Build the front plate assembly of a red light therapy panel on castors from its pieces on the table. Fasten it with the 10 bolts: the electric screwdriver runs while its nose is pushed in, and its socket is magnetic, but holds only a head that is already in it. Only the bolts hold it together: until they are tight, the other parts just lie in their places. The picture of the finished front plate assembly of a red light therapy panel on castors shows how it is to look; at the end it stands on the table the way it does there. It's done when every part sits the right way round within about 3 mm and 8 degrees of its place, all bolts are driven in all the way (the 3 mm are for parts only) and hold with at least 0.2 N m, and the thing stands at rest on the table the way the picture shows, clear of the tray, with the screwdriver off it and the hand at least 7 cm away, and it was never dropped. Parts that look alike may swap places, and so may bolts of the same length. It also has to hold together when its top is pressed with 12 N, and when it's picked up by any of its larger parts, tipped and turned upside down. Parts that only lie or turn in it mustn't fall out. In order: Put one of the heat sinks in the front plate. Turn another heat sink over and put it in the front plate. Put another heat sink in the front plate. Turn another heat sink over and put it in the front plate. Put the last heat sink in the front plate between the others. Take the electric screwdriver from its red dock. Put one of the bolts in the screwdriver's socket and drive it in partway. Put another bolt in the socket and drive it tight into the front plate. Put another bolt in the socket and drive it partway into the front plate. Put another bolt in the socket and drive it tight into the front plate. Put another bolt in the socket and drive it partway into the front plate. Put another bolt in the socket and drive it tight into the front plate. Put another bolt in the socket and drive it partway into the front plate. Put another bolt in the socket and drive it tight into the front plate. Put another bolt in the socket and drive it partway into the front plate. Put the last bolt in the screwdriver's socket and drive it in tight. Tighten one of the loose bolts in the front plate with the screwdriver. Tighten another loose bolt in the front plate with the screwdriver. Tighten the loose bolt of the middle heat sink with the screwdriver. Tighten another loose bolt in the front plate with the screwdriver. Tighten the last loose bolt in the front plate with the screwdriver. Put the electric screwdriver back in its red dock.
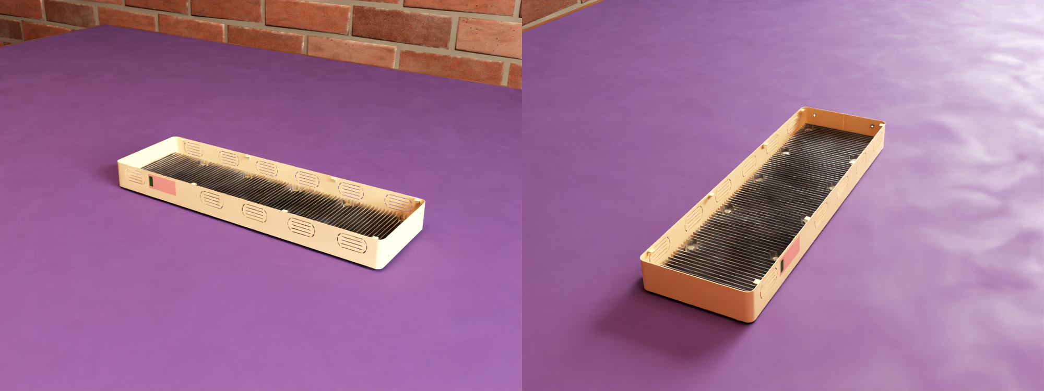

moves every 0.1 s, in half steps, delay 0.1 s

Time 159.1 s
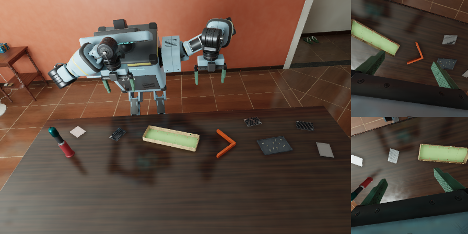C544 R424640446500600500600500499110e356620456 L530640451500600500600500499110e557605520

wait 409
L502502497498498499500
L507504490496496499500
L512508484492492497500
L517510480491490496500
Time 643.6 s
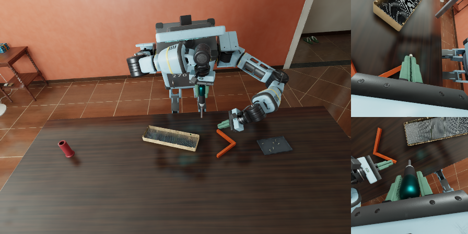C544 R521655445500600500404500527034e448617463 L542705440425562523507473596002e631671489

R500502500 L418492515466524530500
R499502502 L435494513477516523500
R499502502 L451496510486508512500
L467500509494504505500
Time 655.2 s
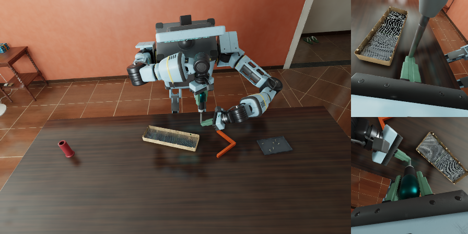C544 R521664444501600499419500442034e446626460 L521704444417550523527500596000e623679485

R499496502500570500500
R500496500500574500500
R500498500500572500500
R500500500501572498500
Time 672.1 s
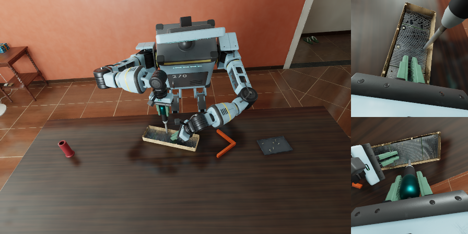C544 R471681444500600499404500527034e399635470 L479716432431570519527500596008e583677463

hold
R500508500
R501510498
hold
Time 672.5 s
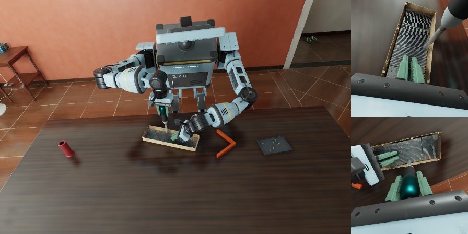C544 R471682444500600499404500527034e399635470 L479716432431570519527500596008e583677463

hold
hold
R500510500
hold
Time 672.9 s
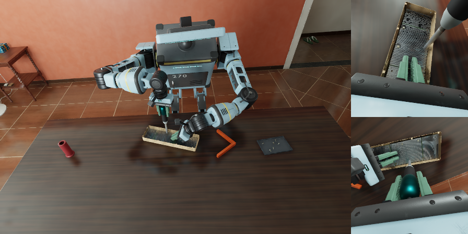C544 R471682444500600499404500527034e399635470 L479716432431570519527500596008e583677463

hold
hold
R501510498
hold
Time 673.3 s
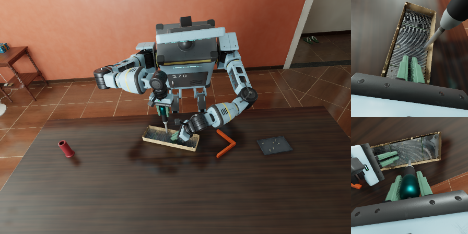C544 R471682444500600499404500527034e399635470 L479716432431570519527500596008e583677463

hold
R500510500
hold
hold
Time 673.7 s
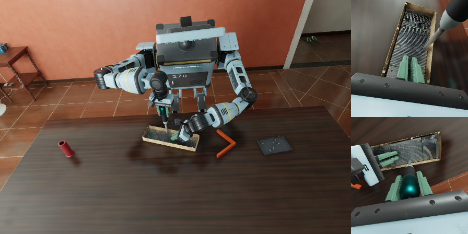C544 R471683444500600499404500527034e399636470 L479716432431570519527500596008e583677463

hold
R501510498
hold
hold
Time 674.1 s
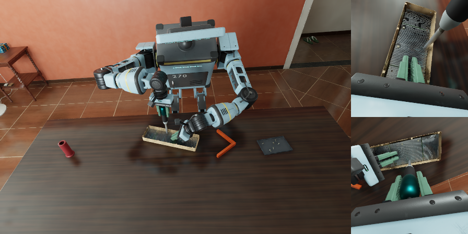C544 R471683444500600499404500527034e399636470 L479716432431570519527500596008e583677463

R500510500
hold
hold
R501512498
